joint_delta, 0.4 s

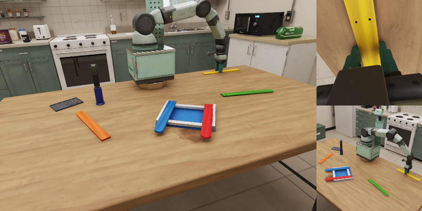R joints -87 73 17 69 -25 43 25, -65 561 15, 0 0 -100, 100 -6 0, 37. Camera 1168 -337 431, -86 28 -43, 32 95 -4

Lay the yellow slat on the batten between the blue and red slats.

R507473499530504497509490
